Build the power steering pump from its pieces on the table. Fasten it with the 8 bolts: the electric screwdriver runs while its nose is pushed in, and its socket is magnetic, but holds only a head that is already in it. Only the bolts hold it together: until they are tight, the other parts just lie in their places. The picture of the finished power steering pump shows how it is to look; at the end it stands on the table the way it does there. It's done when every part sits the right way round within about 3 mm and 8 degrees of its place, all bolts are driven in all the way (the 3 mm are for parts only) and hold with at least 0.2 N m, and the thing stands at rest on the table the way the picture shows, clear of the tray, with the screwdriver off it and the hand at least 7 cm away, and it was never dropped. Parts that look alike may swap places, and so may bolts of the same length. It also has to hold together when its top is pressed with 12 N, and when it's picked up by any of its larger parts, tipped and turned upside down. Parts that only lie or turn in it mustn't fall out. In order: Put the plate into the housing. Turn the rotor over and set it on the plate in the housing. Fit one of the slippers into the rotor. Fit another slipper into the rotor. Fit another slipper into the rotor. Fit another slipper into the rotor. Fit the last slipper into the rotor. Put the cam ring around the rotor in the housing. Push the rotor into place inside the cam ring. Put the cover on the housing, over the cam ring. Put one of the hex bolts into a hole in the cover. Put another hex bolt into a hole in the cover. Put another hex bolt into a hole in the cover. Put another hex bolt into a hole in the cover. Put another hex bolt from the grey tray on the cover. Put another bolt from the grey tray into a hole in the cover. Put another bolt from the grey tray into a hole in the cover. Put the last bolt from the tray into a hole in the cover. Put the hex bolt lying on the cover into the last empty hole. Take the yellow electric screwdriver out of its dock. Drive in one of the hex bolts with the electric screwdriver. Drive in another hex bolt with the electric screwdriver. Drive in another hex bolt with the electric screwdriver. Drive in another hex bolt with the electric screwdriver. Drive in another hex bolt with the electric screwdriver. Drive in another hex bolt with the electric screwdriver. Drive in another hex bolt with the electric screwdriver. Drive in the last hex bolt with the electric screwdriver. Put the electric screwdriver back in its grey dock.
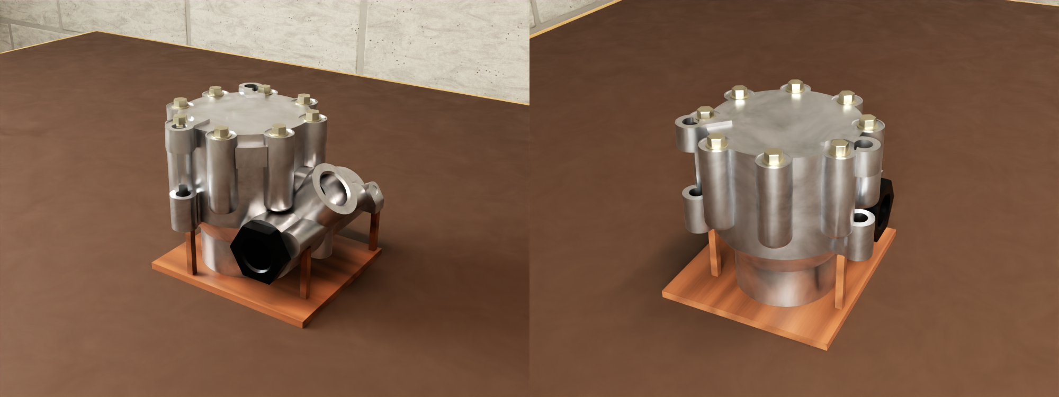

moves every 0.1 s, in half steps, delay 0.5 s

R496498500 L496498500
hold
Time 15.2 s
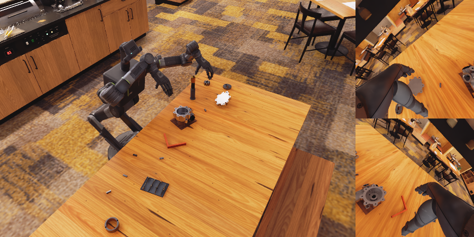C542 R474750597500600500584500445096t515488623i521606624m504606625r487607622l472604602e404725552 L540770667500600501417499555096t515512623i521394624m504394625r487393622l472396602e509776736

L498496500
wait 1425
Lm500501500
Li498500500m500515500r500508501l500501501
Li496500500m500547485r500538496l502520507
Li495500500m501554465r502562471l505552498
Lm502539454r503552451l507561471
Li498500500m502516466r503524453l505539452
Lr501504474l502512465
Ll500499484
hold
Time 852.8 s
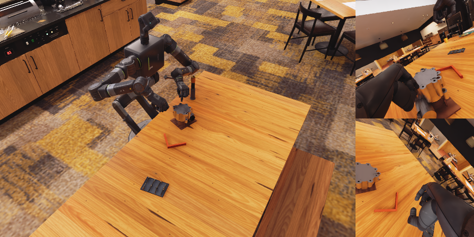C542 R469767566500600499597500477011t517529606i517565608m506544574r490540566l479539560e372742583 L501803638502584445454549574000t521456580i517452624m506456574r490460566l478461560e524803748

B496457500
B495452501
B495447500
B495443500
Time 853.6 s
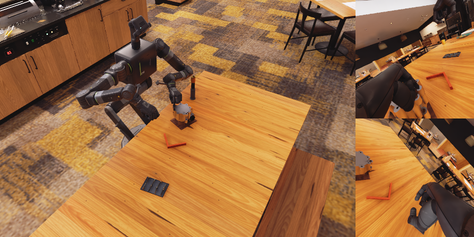C542 R452767544500600500597500478011t517529606i517565608m506544574r490540566l479539560e353742560 L484803616502584445454549574000t521456580i517452624m506456574r490460566l478461560e505803724

B494434501
B494433500
B493433500
B493435500
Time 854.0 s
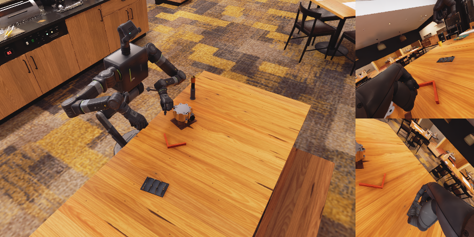C542 R436767524500600500597500478011t517529606i517565608m506544574r490540566l479539560e337742539 L468803596502584445454549574000t521456580i517452624m506456574r490460566l478461560e489803704

B494437501
B495440501
B495443501
B495446500
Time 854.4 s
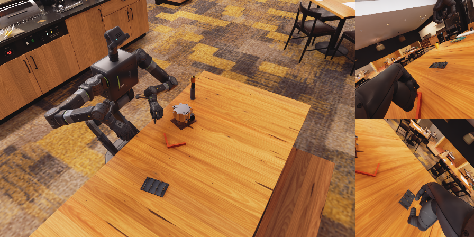C542 R419767502500600500597500478011t517529606i517565608m506544574r490540566l479539560e320742517 L451803574502584445454549574000t521456580i517452624m506456574r490460566l478461560e472803682

B495449500
B495454500
B496459501
B497464501
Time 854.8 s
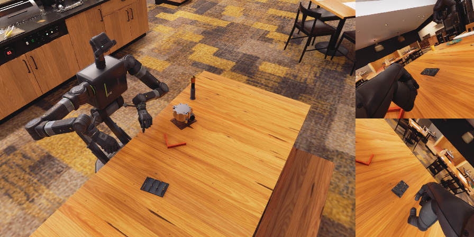C542 R403767481500600500598500478011t517529606i517565608m506544574r490540566l479539560e305742497 L435803554502584446454549574000t521456580i517452624m506456574r490460566l478461560e457803663

B497471500
B498476500
B498482500
B499489500
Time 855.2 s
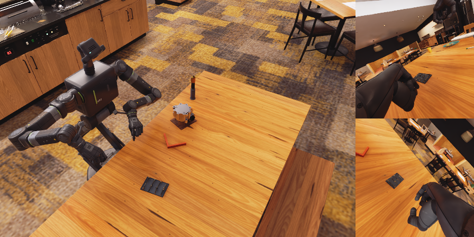C542 R391767465500600500598500478011t517529606i517565608m506544574r490540566l479539560e293742481 L422803537502584446454549574000t521456580i517452624m506456574r490460566l478461560e444803647

B499495500
hold
hold
hold
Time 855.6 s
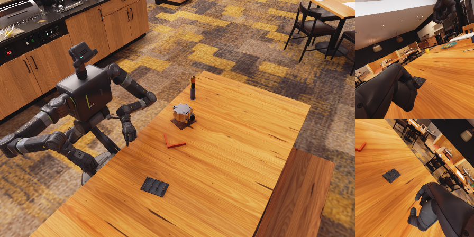C542 R384767456500600500598500478011t517529606i517565608m506544574r490540566l479539560e287742473 L415803528502584445454549574000t521456580i517452624m506456574r490460566l478461560e438803639

hold
hold
hold
hold
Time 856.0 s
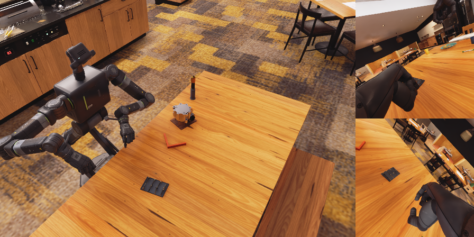C542 R383767455500600500598500478011t517529606i517565608m506544574r490540566l479539560e286742472 L414803527502584445454549574000t521456580i517452624m506456574r490460566l478461560e437803638

hold
hold
hold
hold
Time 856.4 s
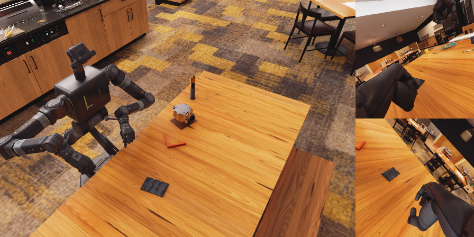C542 R382767454500600500598500478011t517529606i517565608m506544574r490540566l479539560e286742472 L414803526502584446454549574000t521456580i517452624m506456574r490460566l478461560e437803637

hold
hold
hold
hold
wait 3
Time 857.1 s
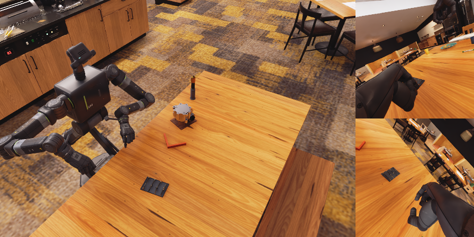C542 R382767454500600500598500478010t517529607i517565608m506544574r490540566l479539560e286742472 L414803527502584445454549574000t521456580i517452624m506456574r490460566l478461560e437803638

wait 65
Rt500501500i500499500
R514508503502500500500
R532524505504500498500t500503499i500497499m500500499r500500499l500500499
R556540509506502498500t501505498i501495498m500500497r500500497l500500497
R572548511506502498500t501506498i501494498m500500497
R581552514508502498500m500500497r500500497l501500497
R581556514508502498500t500504499i500497499m500500497r500500497l501501497
R581560516508502496500m500500497r500500497
R579558514508502496500t499496502i499503502m500500505r500500504l500500502
R581558514510502496500
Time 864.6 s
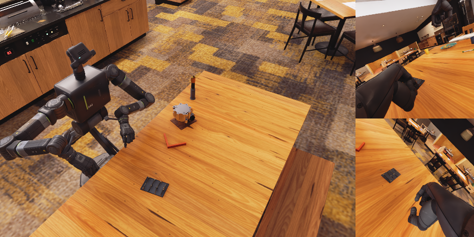C542 R389772455501600503597500478004t518533605i518561606m506544572r490540564l479539558e292743469 L414803527502584446454549574000t521456580i517452624m506456574r490460566l478461560e437803638

R584556512510502496500l500499503
R583554514508502496500l500500502
R581556514508502496500e572522499
R579558514508502496500
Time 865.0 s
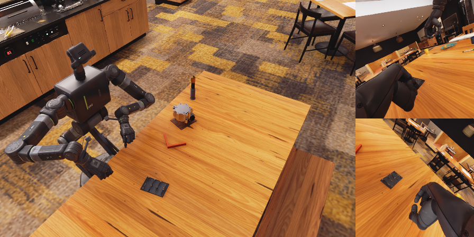C542 R406784458502600509597500477000t518538604i519557605m506544568r490540561l480540555e306747466 L414803527502584446454549574000t521456580i517452624m506456574r490460566l478461560e437803638

R580558512508502496500l500500501
R582560512508502496500
R584558512508502496500
R581556514508502496500
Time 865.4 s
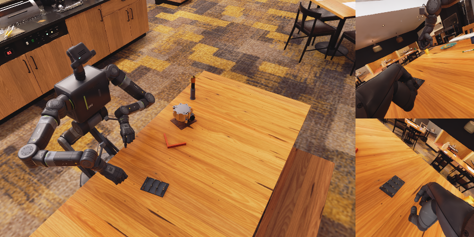C542 R422795460504599516597500475005t517533606i518561608m506544574r490540566l479539558e321752464 L414803527502584446454549574000t521456580i517452624m506456574r490460566l478461560e437803637

R579556514508502496500
R577558514508502496500
R577562514508502496500
R563564517
